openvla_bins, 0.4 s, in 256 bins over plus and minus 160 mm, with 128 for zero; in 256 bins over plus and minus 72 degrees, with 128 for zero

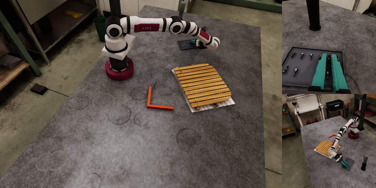R 372 -372 1205, -17 -34 92, 98 -16 12, 12. Camera 745, 0 -61 -79

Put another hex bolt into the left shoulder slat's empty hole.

128 128 128 128 128 128 16
